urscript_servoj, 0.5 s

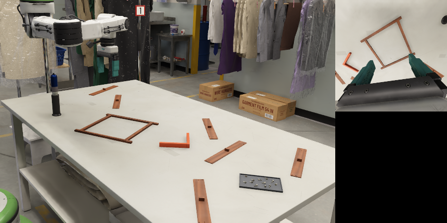R joints 109 90 -87 131 -88 92 -158, 539 -215 284, 0 0 -100, 0 100 0, 94. Torso joints 450. Base. Camera -497 -1516 644, 71 63 -32, 67 -74 3
servoj([1.9037, 1.5781, -1.5202, 2.2841, -1.5321, 1.6042, -2.7603])
rq_move(0)
set_torso([0.450])
set_base([0.000, 0.000, 0.0000])

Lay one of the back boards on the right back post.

servoj([1.9042, 1.5776, -1.5208, 2.2834, -1.5327, 1.6039, -2.7616])
set_base([0.070, 0.098, -0.0827])
